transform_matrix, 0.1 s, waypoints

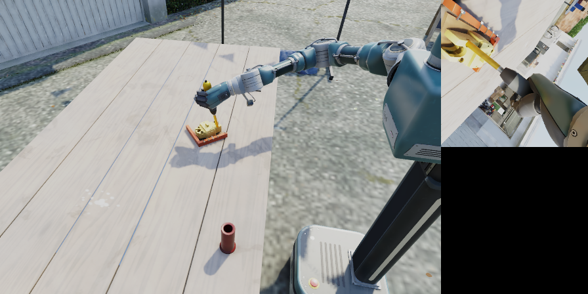R 702 -219 926, 91 -36 -20, 30 91 -28, 0, tips 13 46 122, 17 53 124, 6 40 73, -10 40 72, -23 38 69. Base. Camera 423 677 1538, 15 -71 -69, -98 -20 -1
matrix: -0.281 0.297 0.912 0.702 -0.195 0.913 -0.358 -0.219 -0.940 -0.279 -0.199 0.926; gripper: 0.000; thumb: 0.013 0.046 0.122; index: 0.017 0.053 0.124; middle: 0.006 0.040 0.073; ring: -0.010 0.040 0.072; little: -0.023 0.038 0.069
base: 0.000 0.000 0.000

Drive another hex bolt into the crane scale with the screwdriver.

matrix: -0.339 0.277 0.899 0.710 -0.260 0.891 -0.372 -0.212 -0.904 -0.360 -0.230 0.908; thumb: 0.019 0.073 0.107; index: 0.023 0.025 0.108; middle: 0.006 0.042 0.070; ring: -0.010 0.040 0.067; little: -0.021 0.039 0.060
base: 0.000 0.000 -0.001
